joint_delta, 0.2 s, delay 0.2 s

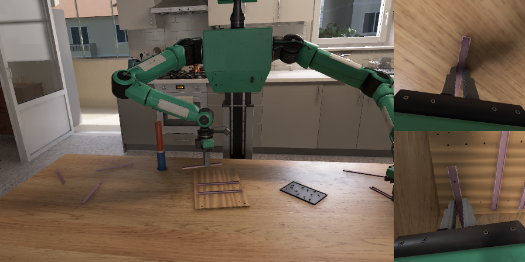R joints 74 35 -114 118 -120 69 -17, 403 -119 67, 1 0 -100, 94 34 0, 13. L joints 35 63 -55 72 -106 68 33, 533 594 14, -1 0 -100, 49 -87 0, 13. Torso joints 723. Base. Camera 1550 51 606, -93 -17 -32, -17 99 -4

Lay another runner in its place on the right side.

R449417506476461524641498 L500501500502500501501498 T499
